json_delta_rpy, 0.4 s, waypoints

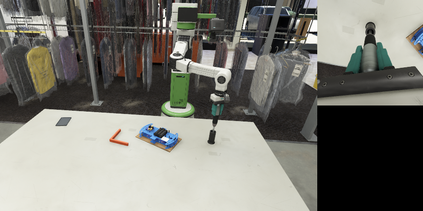R 916 199 226, -1 0 -100, 42 -91 0, 31. Base. Camera 1980 -78 810, -88 -7 -46, -8 100 2

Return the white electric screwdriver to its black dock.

{"arm": {"position": {"x": -0.5, "y": -1.2, "z": -39.1}, "rotation": {"roll": 0.0, "pitch": -0.1, "yaw": 0.0}, "grip": 0.00}, "base": {"forward": 0.0, "left": 0.4, "turn_left": 0.0}}
